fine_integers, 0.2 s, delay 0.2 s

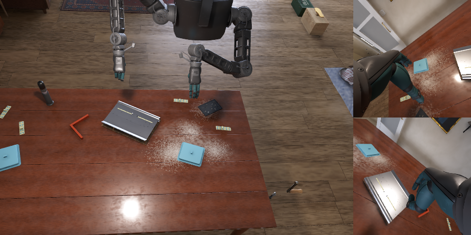R 365 -473 308, 1 -2 -100, 100 2 1, 7, tips 17 31 106, 18 63 108, 6 43 74, -10 40 66. L 452 -78 318, 0 0 -100, -100 0 0, 96, tips 15 12 123, 21 -106 124, 4 -106 125, -13 -107 122. Base. Camera 1467 -306 1419, -59 10 -80, 6 100 8
36454,-47313,30828,21858,22261,-211,702,1740,3101,10627,1790,6298,10767,625,4309,7403,-997,4009,6605,45204,-7822,31775,22220,-22193,-84,9600,1505,1196,12309,2111,-10564,12424,396,-10617,12530,-1255,-10690,12154,0,0,0

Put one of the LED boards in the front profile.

35777,-47927,28057,20313,23002,-1265,689,1690,3079,10670,1738,6295,10786,621,4310,7415,-997,4018,6648,45191,-7823,31770,22222,-22193,-86,9600,1505,1196,12309,2111,-10564,12424,396,-10617,12531,-1255,-10690,12154,1,1,0
